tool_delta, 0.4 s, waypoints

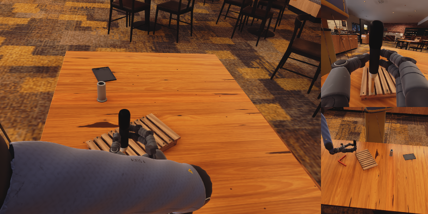R -54 529 571, -56 -2 83, 83 0 56, 23, tips 0 -23 176, 15 22 178, -15 22 178. Base. Camera 708, 6 58 81, 100 -10 0

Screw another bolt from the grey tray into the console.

R500492499500500500485t500522492i500483494m500483494 B500500500
